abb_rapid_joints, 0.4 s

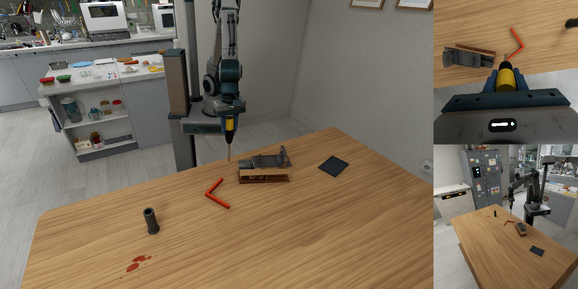R joints 50 12 -34 115 9 55 -20, 134 -410 344, 1 -1 -100, -93 -37 0, 34. Torso joints 580. Base. Camera 133 -1153 811, -5 81 -59, 100 5 -2
MoveAbsJ [49.6,12.3,-34.0,114.8,8.6,54.9,-19.9], vmax, fine, tool0;
g_MoveTo 34.3;
Set_torso [580.4];
Set_base [0.0,0.0,0.0];

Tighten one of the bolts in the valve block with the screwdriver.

MoveAbsJ [39.6,6.0,-28.6,120.5,3.6,54.0,-13.2], vmax, fine, tool0;
g_MoveTo 24.3;
